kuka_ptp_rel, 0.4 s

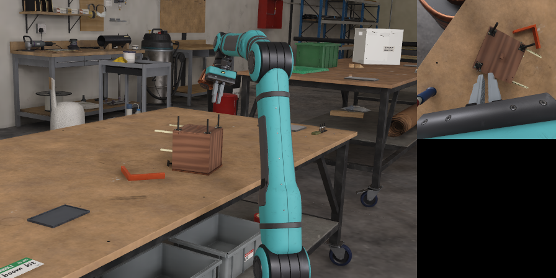R joints 46 15 77 12 105 -3, 569 -461 257, -5 34 -94, 67 71 23, 8. Base. Camera -501 1337 555, 51 -83 -21, -85 -53 3

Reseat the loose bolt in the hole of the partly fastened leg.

PTP_REL {A1 -2.86, A2 -3.94, A3 5.35, A4 -5.51, A5 -9.41, A6 -22.84}
GRIP(9.1)
